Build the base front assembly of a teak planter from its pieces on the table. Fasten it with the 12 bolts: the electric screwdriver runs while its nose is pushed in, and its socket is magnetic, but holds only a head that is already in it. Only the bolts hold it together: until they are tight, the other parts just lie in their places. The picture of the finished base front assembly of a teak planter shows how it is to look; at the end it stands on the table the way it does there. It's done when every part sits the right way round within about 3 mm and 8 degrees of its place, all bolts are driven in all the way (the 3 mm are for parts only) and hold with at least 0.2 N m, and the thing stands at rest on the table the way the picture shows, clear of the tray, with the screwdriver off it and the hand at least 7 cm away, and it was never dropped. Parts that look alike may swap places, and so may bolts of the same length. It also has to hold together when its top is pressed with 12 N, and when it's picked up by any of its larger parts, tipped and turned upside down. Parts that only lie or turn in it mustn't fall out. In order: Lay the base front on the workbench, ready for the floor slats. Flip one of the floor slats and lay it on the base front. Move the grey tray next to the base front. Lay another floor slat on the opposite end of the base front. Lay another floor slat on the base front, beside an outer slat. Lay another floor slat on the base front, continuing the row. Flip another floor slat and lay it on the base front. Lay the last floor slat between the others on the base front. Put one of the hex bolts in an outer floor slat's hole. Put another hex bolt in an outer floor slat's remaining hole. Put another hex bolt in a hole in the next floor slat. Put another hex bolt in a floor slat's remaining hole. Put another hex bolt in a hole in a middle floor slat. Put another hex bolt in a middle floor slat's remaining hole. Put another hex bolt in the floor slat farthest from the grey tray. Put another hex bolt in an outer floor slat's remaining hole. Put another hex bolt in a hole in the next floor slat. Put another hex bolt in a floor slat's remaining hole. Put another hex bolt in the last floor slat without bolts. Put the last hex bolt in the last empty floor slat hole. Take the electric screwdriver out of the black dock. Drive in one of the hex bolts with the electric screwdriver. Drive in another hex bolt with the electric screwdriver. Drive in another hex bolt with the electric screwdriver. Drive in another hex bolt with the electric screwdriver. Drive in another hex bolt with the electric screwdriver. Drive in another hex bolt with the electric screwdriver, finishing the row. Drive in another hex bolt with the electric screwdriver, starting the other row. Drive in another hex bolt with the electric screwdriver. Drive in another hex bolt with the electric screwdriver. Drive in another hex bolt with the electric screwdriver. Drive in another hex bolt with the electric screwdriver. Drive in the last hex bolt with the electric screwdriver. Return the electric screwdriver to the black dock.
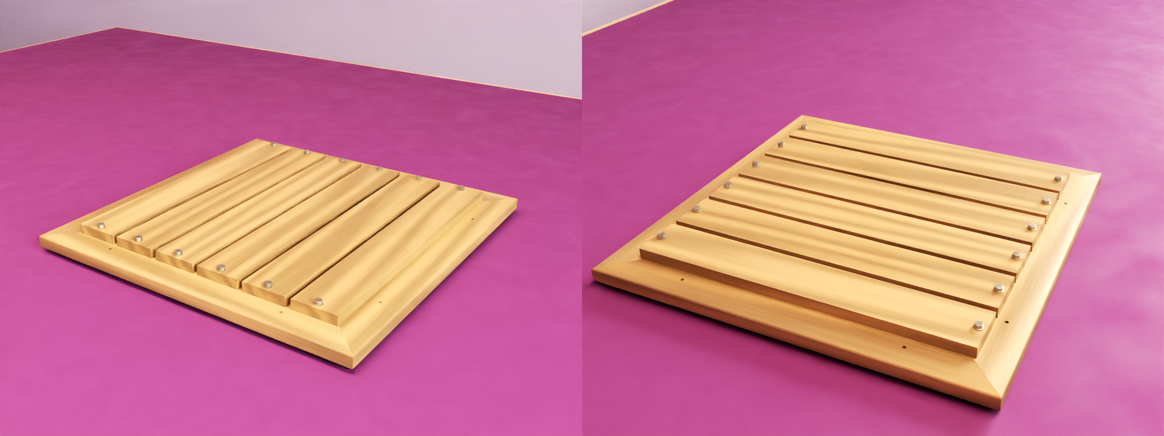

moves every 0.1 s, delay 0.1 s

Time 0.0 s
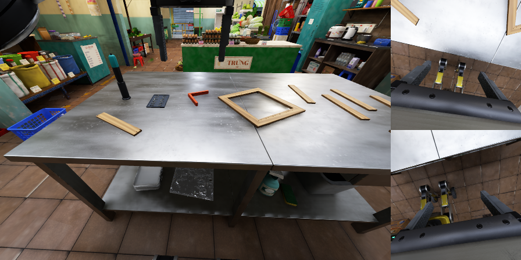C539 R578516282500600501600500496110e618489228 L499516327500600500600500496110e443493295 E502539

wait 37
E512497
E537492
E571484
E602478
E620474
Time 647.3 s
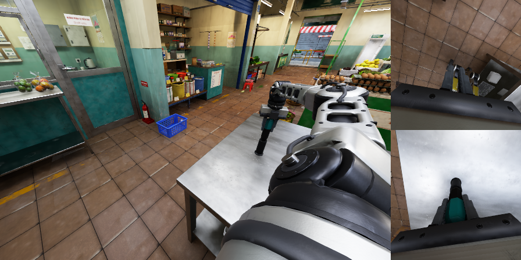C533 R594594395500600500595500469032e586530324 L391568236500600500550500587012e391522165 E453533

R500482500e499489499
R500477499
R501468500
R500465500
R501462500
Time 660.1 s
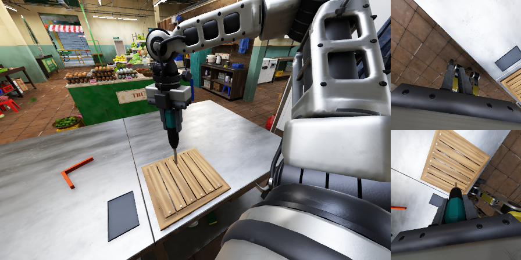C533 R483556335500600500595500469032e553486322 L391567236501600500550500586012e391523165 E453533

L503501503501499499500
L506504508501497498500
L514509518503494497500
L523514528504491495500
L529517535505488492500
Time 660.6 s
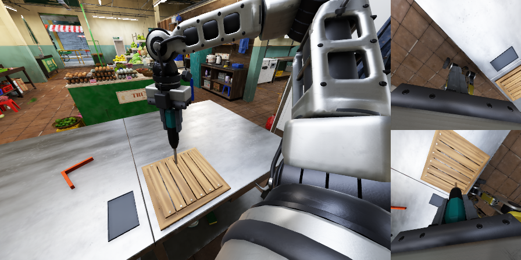C533 R483556335500600500595500469032e553486322 L397571244505600504543494590000e390524170 E453533

L532519539505486491500
L533519540506486491500e495504529
Re500500500 L533519540506487491500
L532520540505487490500e498508531
L532521541504486489500
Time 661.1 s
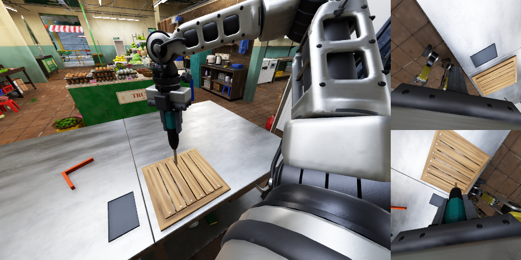C533 R483556335500600500595500469032e553486323 L414581265520597515517481597000e387528186 E453533

L532519541504486490500
L533520540504487490500
L533520540504487489500
L532519541503487488500
L531519540503488488500e508516532
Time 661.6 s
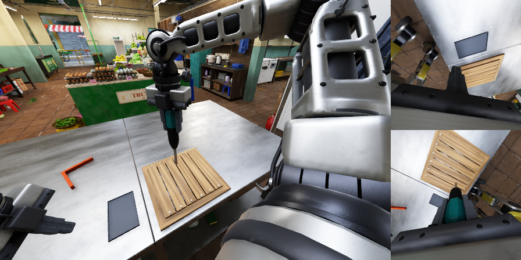C533 R483556335500600500595500469032e553486323 L432592286534590527489476596000e389536204 E453533

L531519541503488488500
L531519540502488488500
L531518541502488488500
L531519541501488487500
L532519541501489487500
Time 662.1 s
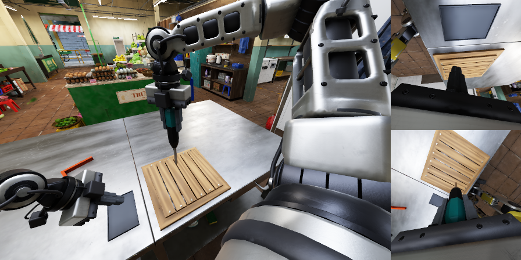C533 R483555335500600500595500469032e553486322 L448601308546580538463479590000e396546221 E453533

L532519541501489487500
L531518542501489487500
L530518542500489486500
L530518541500490486500
L528517538500491487500
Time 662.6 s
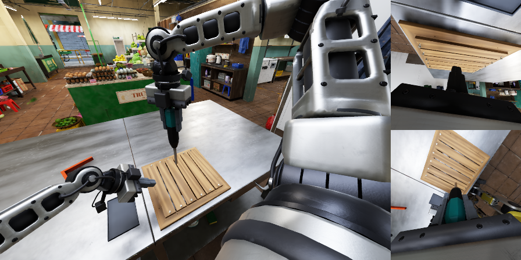C533 R483555335500600500595500469032e553486322 L465611330557567547443492581000e412561236 E453533

L524515533500492489500
L516510523500495492500
L509506513500497496500
hold
hold
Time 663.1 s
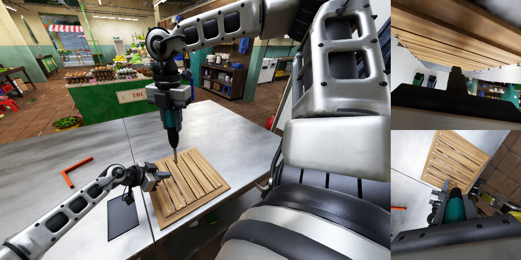C533 R483555335500600500595500469032e553486322 L473616340561560551436500577000e425567243 E453533

L499500500500500500500
hold
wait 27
L500501500
L500502500
L500506500
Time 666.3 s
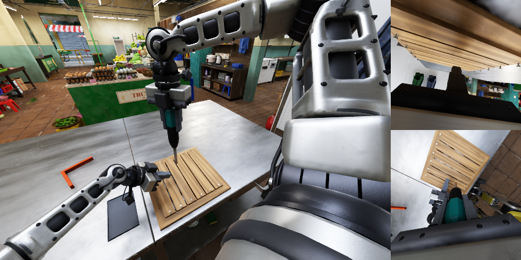C533 R483555335500600500595500469032e553486322 L473616340561560551436500576000e426568243 E453533

L500510500
L500512500
L500513501
L500512500
L500509500
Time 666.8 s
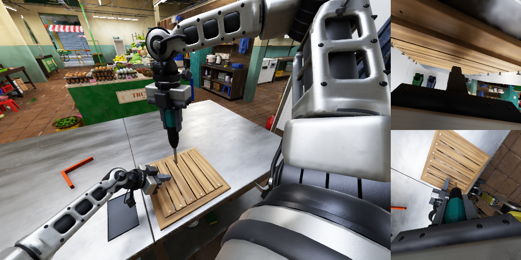C533 R483555335500600500595500469032e553486322 L473621341561560551436500577000e428570244 E453533

L500507500
L500505500
L500503500
L500504499
R500499500
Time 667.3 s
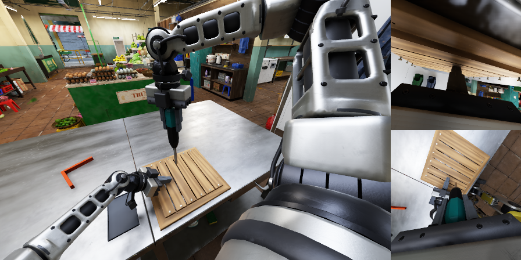C533 R483555335500600500595500469032e553486323 L473624341561560552436500577000e430571244 E453533

hold
hold
hold
hold
hold
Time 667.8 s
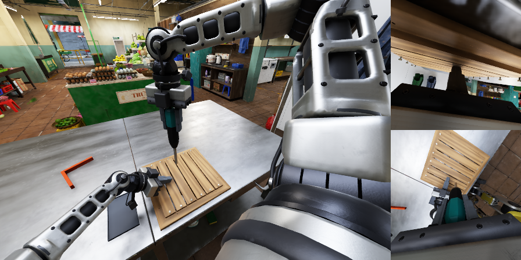C533 R483555335500600500595500469032e553486322 L473624341561560552436500577000e430572244 E453533

hold
hold
hold
hold
hold
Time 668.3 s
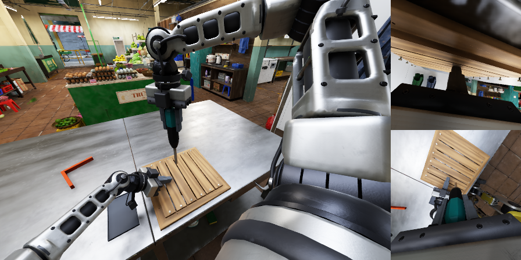C533 R483555335500600500595500469032e553486322 L473624341561560552436500576000e430572244 E453533

hold
hold
hold
hold
hold
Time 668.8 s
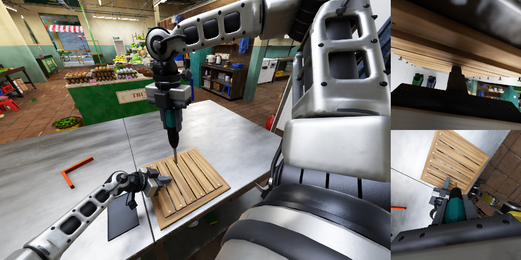C533 R483555335500600500595500469032e553486322 L473624341561560552436500576000e430572244 E453533

hold
hold
hold
hold
hold
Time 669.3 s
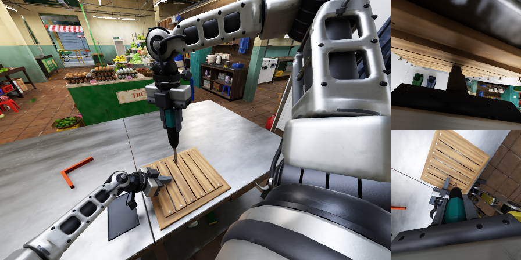C533 R483555335500600500595500469032e553486322 L473624341561560552436500576000e430572244 E453533

hold
hold
hold
hold
hold
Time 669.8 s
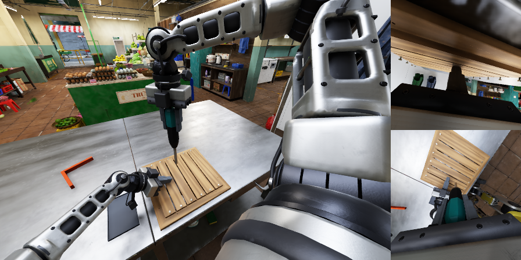C533 R483555335500600500595500469032e553486322 L473624341561560552436500576000e430572244 E453533

hold
hold
hold
hold
hold
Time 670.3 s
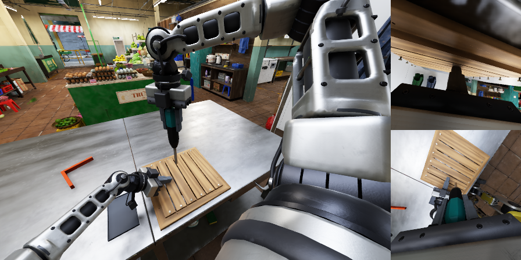C533 R483555335500600500595500469032e553486322 L473624341561560552436500576000e430572244 E453533

hold
hold
hold
hold
hold
